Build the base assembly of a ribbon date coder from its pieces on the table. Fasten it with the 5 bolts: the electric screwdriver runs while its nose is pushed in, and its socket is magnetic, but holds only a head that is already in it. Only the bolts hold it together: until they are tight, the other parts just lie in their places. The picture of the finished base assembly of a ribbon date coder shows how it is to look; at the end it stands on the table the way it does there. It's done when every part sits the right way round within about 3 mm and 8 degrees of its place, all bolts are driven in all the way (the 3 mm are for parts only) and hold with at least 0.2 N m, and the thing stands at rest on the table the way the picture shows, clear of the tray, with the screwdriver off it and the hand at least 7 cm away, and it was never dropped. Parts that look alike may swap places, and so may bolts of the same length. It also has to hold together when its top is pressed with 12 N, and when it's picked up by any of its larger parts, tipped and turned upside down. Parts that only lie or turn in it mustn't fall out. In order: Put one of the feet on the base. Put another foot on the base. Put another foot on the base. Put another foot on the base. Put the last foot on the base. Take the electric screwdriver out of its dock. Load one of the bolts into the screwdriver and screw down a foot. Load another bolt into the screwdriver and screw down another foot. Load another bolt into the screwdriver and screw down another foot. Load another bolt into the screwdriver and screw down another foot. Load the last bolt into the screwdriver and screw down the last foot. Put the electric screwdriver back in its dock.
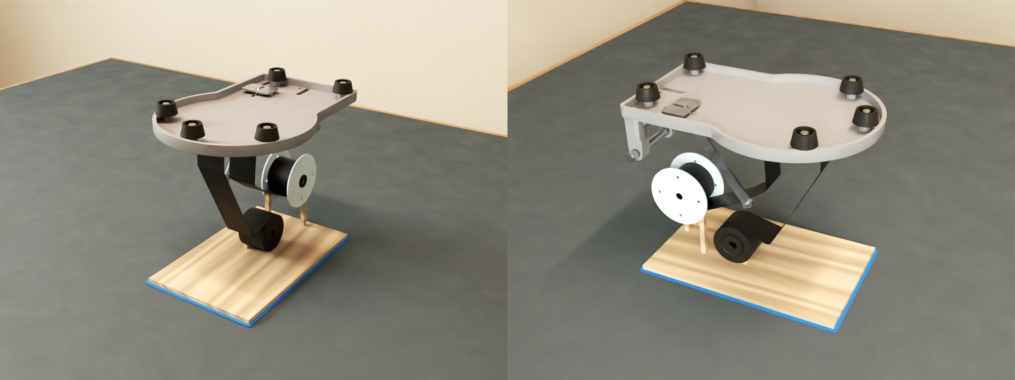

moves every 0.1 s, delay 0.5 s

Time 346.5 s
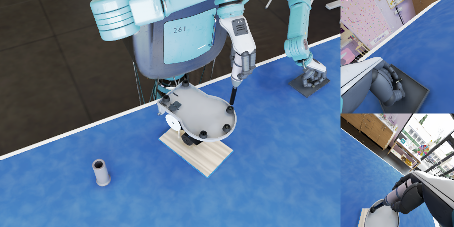C551 R544654411503600497527496404027t508528624i525568625m507571625e468612408 L642747481505598482404500471003t517466606i518440608m506456574e624680552

Lt500497498i500504498m500500498
Lt501494497i501505497m500500497
L500502500m500500497
Lt500496499m500500497
L500501500t500500501i500501501m500500497
Lt500499500i500501500m500500497
L500502501m500500497
Lt500497500i500503500m500500497
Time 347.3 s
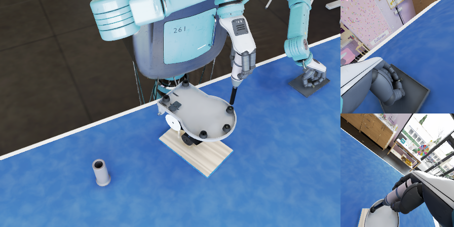C551 R544654411503600497527496404027t508528624i525568625m507571625e468612408 L642747482505598483404500471000t518464605i519443606m507456572e624680552

Lm500500497
L500502500m500500497
Lt500497499i501503499m500499498
Rt503517495 Lt500496499i501504499m500499498
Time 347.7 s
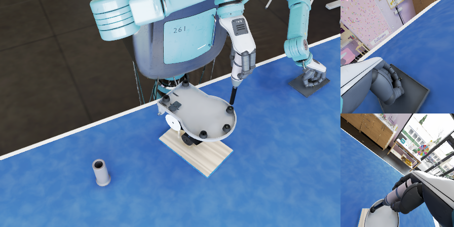C551 R544654411504600497527496404027t508528624i525568625m507571625e468612408 L642747482505598483404500471000t518461604i519445606m507456568e624681552

L500502500
hold
hold
hold
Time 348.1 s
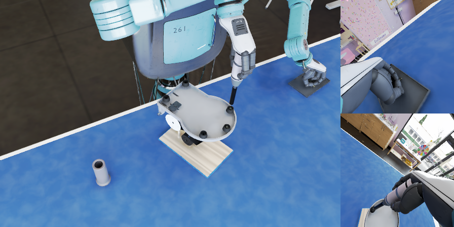C551 R544654411504600497527496404027t508528624i525568625m507571625e468612408 L642747482505598482404500471000t518460605i519446606m507456565e624681552

hold
Le473532510
L500501500t500497499i500503499
L500497504
L500494501t500498499i500502498
L500491500
L500491500t501497499i501503499
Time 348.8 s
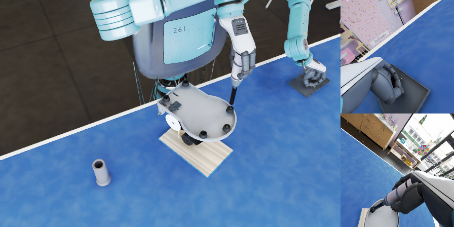C551 R544654411504600497527496404027t508528624i525568625m507571625e468612408 L642747482505598482404500471000t518460605i520446607m507455563e624681552

hold
Lm500500501
Lt500497499i500503498
hold
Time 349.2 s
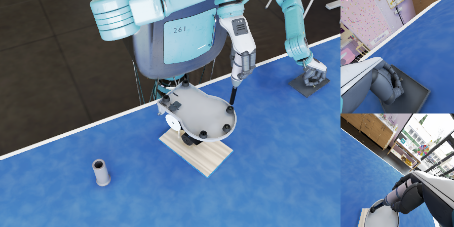C551 R544654411503600497527496404027t508528624i525568625m507571625e468612408 L642746482505598483404499471000t518460605i519446607m507455563e618688555

hold
hold
hold
hold
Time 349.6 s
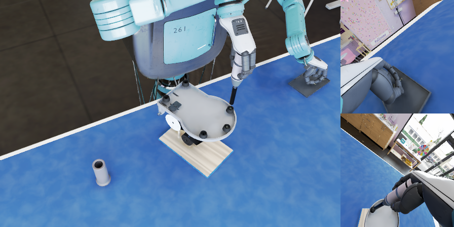C551 R544654411504600497527496404027t508528624i525568625m507571625e468612408 L642743482505598483404500471000t518460606i520446608m507455563e618687555

hold
hold
Lm500500501
hold
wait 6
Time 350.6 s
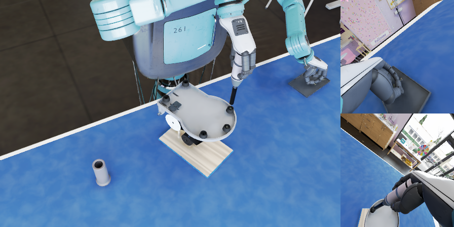C551 R544654411504600497527496404027t508528624i525568625m507571625e468612408 L642743482505598483404500471000t518460606i519446607m507455564e618687555

hold
Ri498493498
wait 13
Rt502517495
hold
hold
hold
hold
Rt504517496
hold
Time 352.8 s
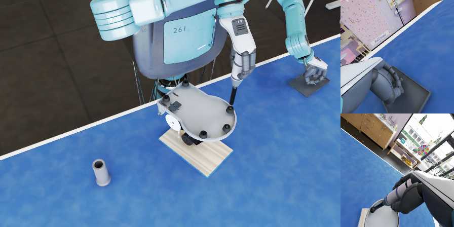C551 R544654411503600497527496404027t508528624i524569625m507571625e468612408 L642743482505598483404500471000t518460606i519446607m507455564e618687555

hold
Rt503517495
hold
hold
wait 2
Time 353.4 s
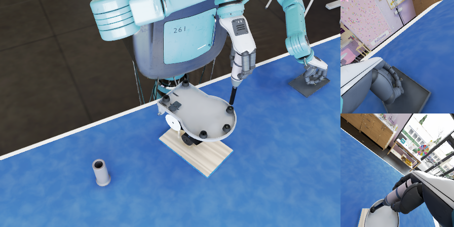C551 R544654411504600497527496404027t508528624i524569625m507571625e468612408 L642743482505598483404500471000t518460606i519446607m507455564e618687555

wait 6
Rt504517495 Lt501496498i501504497
Lt502491495i502509494m500500501
Lt502486492i503513491
Lt502486491m500500499
Li503514490
hold
Lm500500499
hold
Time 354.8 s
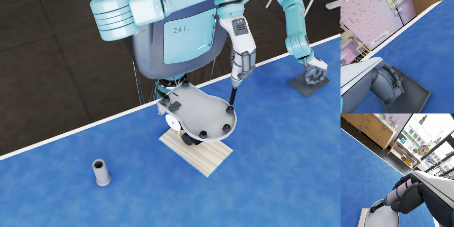C551 R544654411504600497527496404027t508528624i524569625m507571625e468612408 L642743482505598483404500471000t518460606i519446607m507455565e618687555

L500499499
R503500501501503499500 L502497492499501501500
R507501502502506498500t503517495 L504494482497503502500
R512505504503509496500 L502492473493507503500
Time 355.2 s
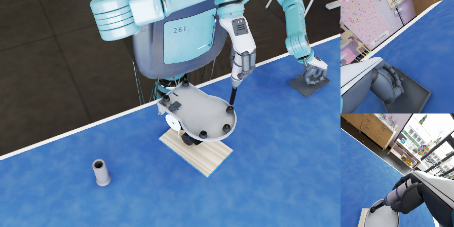C551 R544654411504600497527496404027t508528624i524569625m507571625e468612408 L642743482505598483404500471000t518459606i519446607m507455564e618687555

R515510505504511494500 L497490468490511505500
R518514506505513494500 L493490469488513507500
R519515506505515493500 L490491471488513507500e504494501
R520517506505515493500 L489492473488513507500
R519518506505515493500 L488492475487513507500
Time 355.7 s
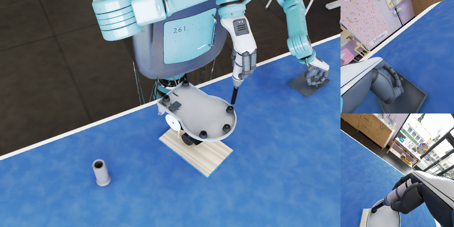C551 R545654411505600498523497403027t508528624i524569625m507571625e470612408 L642742478503598481404498472000t518459606i519446607m507455563e619688553

R519520506505515493500 L487493477487513507500
R519520506505515493500 L486493478487513507500
R518520506505514494500 L486494479487513507500
R517519506504512495500 L486494480487513508500
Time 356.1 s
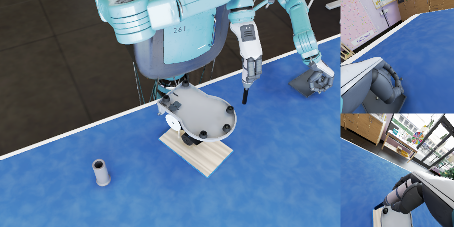C551 R553660413514599503504503400027t508528624i524569625m507571625e478615409 L639738464490594467401486490000t518459606i519446607m507455563e620687551

R515519505503509496500e514510505 L486494480487513508500
R512518504502506497500 L486495480488513507500
R508515502 L485496480488514507500
R504510502 L485495481487514507500e503495494
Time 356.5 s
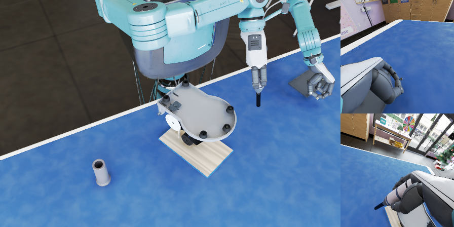C551 R562669416525597506483511402027t508528624i524569625m507571625e487621410 L633735453473585454404476513000t518459606i519446607m507455563e620686552

R501506502 L484496483487513507500
L484496483488513507500
Rm500490496 L483497483488513507500
L483496483487513507500
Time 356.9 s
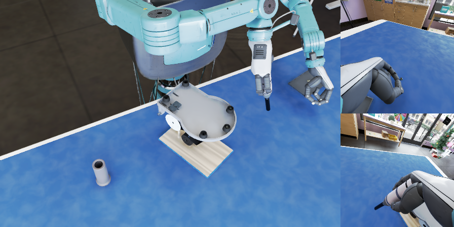C551 R569677418532595507470517406027t507528624i524569625m507571625e494626412 L626732444455572447411470535000t518459606i519446607m507455563e621686552

Rt504517495 L482496484487513507500
L482495484488513507500
R500499500 L481496484488513507500
L480496485487513507500
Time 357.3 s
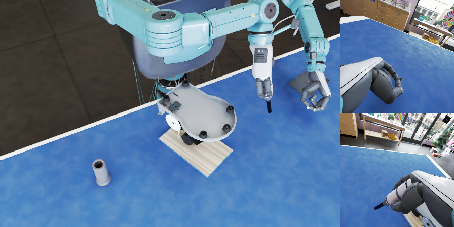C551 R570681418532595507470517406027t507528623i524569625m507571625e495628413 L618730437437556446424470558000t518459606i519446607m507455563e623685549

L479497486487513507500
L478496486487514507500
L477497488488514507500
L476497491488513507500
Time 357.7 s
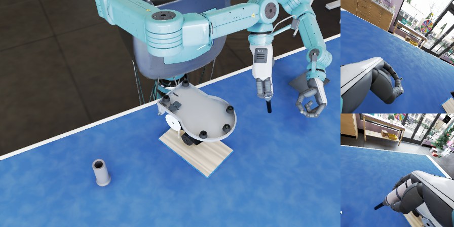C551 R570681418532595507470517406027t508528623i524569625m507571625e495628413 L610727430422540451440474575000t518459606i519446607m507455563e621689543

L475497497489511506500
L475498503491509505500
L479497506495506503500
L483496506498503502500
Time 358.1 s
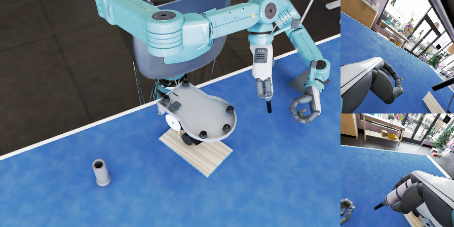C551 R570681418532595507470517406027t508528623i524569625m507571625e495628413 L601725424410522462458484589000t519459606i519446607m507455563e612701533

L486494502
L488493499
L493495498
hold
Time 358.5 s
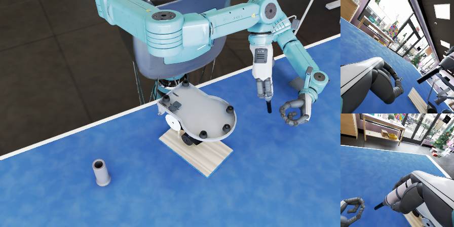C551 R570681418532595507470517406027t508528623i524569625m507571625e495628413 L590723423404509475475496597000t519459606i519446607m507455563e605707525

L500500500499500500500
Rt505517496 L500500500
hold
hold
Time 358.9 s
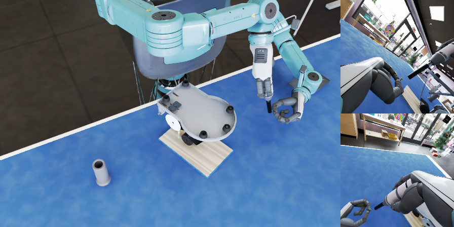C551 R570681418532595507470517406027t508528623i524569625m507571625e495628413 L584721424403507477477497597000t519459606i519446607m507455563e604708527

Rt504517495
hold
Rt503517495
hold
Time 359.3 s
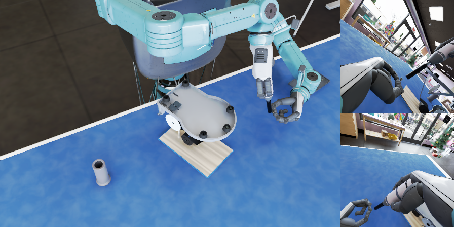C551 R570681418532595507470517406027t508528624i524569625m507571625e495628413 L583720424403506477477498597000t519459606i519446607m507455563e603708527

hold
hold
hold
hold
hold
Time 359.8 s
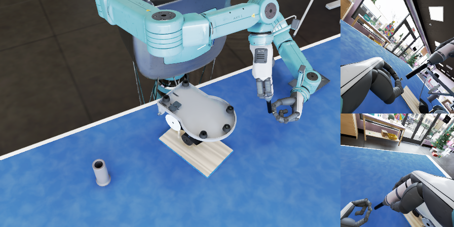C551 R570681418532595507470517406027t509528624i524569625m507571625e495628413 L583720424403506477477498597000t519459606i519446607m507455563e603708527

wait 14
Lt501486492
hold
hold
hold
hold
L500500500500500499500
L498499500500501498500
L497499499500501497500
Rt503517495 L496499498500500497500
L496499498500500497500
L496499499499501497500
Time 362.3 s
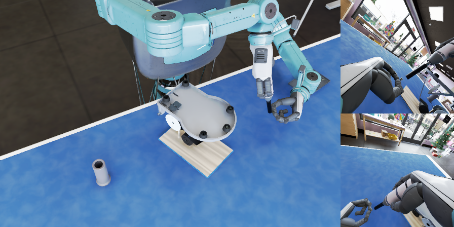C551 R570681418532595507470517406027t508528624i524569625m507571625e495628413 L583720424403506477477498597000t518459606i519446608m507455563e603708527

L496499499499501497500
L496498499500500497500
L496497499500500498500
L497497499
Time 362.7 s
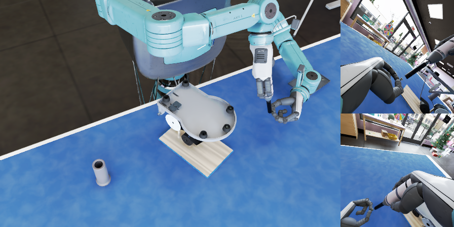C551 R570681418532595507470517406027t508528624i524569625m507571625e495628413 L582720423403510478478499597000t518459606i519446608m507455563e604708527

L498498499
L498498498
L498499497
L500499497
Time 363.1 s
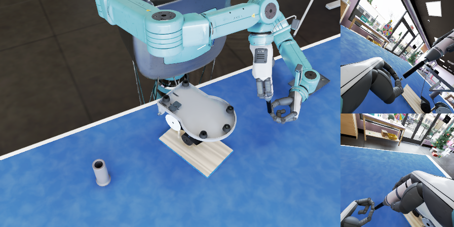C551 R570681418532595507470517406027t508528624i524569625m507571625e495628413 L580720423403514479479500598000t518459606i519446608m507455563e604708527

Ri499493499 L502499499
L503498502
L502498503
L500499503
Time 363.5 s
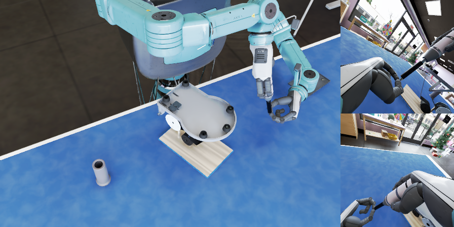C551 R570681418532595507470517406027t508528624i524569625m507571625e495628413 L579719422403515479479501598000t518459606i519446608m507455563e605708526

L498500501
Rt504517495 L498501498
L498501497
L500500497
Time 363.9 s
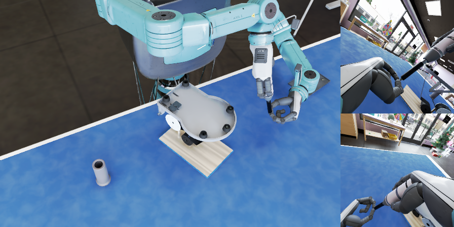C551 R570680418532595507470517406027t508528624i524569625m507571625e495628413 L579719422403514479479501598000t518459606i519446608m507455563e605707526

L501499499
L502498502
hold
L500499501i503515489
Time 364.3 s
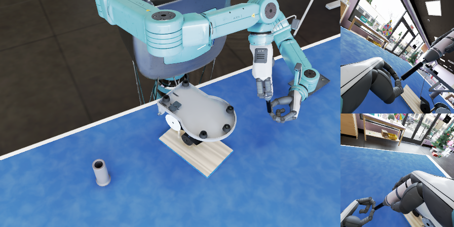C551 R570680418532595507470517406027t507528623i525568626m507571625e495628413 L579719423403514479479501598000t518459606i519446608m507455563e605707526

L498500500
hold
Rt505517495
hold
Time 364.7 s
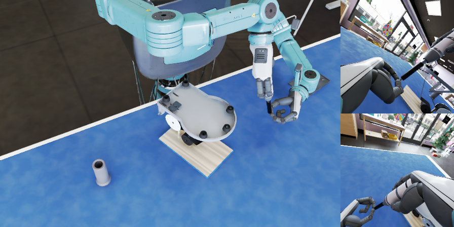C551 R570680418532595507470517406027t508528623i525569626m507571625e495628413 L580718422403514479479501598000t518459606i519446608m507455563e605707526

hold
hold
Lt502487492
hold
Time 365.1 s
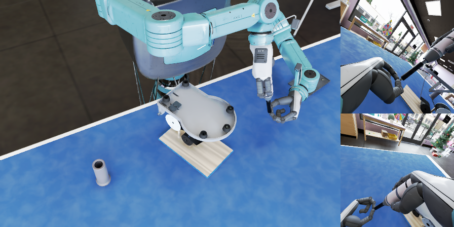C551 R570680418532595507470517406027t508528623i525569626m507571625e495628413 L579719422403514479479501598000t518459606i519446608m507455563e605707526

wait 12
L500498500
L499497499
L499496499
L499496499
L499496499
Rm499490497 L498495499
